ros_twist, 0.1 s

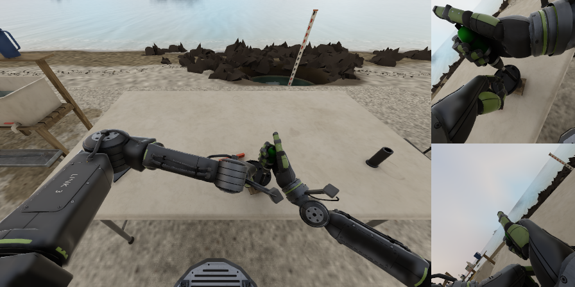R 417 -119 231, 32 93 19, 92 -35 17, 0, tips 65 95 80, 22 45 80, 5 36 70, -11 33 67, -29 47 75. L 373 -100 97, 0 0 -100, -87 50 0, 0, tips 33 -78 94, 29 -110 121, 6 -41 64, -10 -38 59, -22 -38 54. Base. Head 0 45. Camera 103 -2 580, 71 0 -71, 0 -100 0

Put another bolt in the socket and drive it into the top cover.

right_twist: {linear: {x: 0.000, y: 0.000, z: -0.007}, angular: {x: 0.00, y: 0.00, z: 0.00}}
right_gripper: {position: 0.000}
right_thumb: {thumb_x: 0.000, thumb_y: 0.000, thumb_z: 0.000}
right_index: {index_x: 0.000, index_y: 0.000, index_z: 0.000}
right_middle: {middle_x: 0.000, middle_y: 0.000, middle_z: 0.000}
right_ring: {ring_x: 0.000, ring_y: 0.000, ring_z: 0.000}
right_little: {little_x: 0.000, little_y: 0.000, little_z: 0.000}
left_twist: {linear: {x: 0.000, y: 0.000, z: 0.000}, angular: {x: 0.00, y: 0.00, z: 0.00}}
left_gripper: {position: 0.000}
left_thumb: {thumb_x: 0.000, thumb_y: 0.000, thumb_z: 0.000}
left_index: {index_x: 0.000, index_y: 0.000, index_z: 0.000}
left_middle: {middle_x: 0.000, middle_y: 0.000, middle_z: 0.000}
left_ring: {ring_x: 0.000, ring_y: 0.000, ring_z: 0.000}
left_little: {little_x: 0.000, little_y: 0.000, little_z: 0.000}
cmd_vel: {linear: {x: 0.000, y: 0.000}, angular: {z: 0.00}}
head: {pan: 0.00, tilt: 0.00}
